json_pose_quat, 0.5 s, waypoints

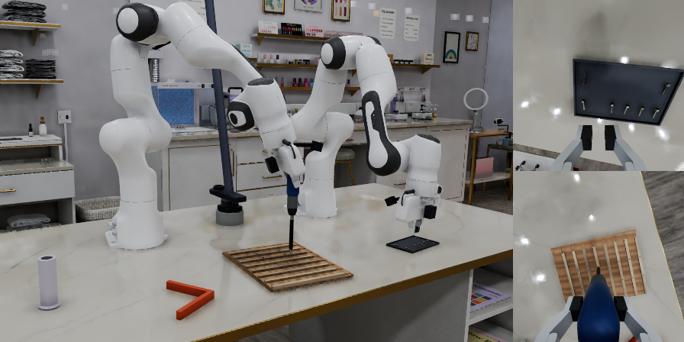R 465 -75 238, 10 32 -94, 94 -33 -1, 34. L 545 334 63, -4 -8 -100, -21 98 -7, 14. Camera 1574 -922 509, -82 54 -17, 55 84 1
{"right": {"position": [0.465, -0.075, 0.238], "rotation": [0.104, -0.804, -0.568, -0.138], "gripper": 0.034}, "left": {"position": [0.545, 0.334, 0.063], "rotation": [0.022, 0.103, -0.994, 0.037], "gripper": 0.014}}

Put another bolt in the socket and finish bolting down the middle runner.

{"right": {"position": [0.465, -0.075, 0.239], "rotation": [0.105, -0.804, -0.569, -0.138], "gripper": 0.000}, "left": {"position": [0.551, 0.377, 0.035], "rotation": [0.003, 0.024, -1.000, -0.001]}}
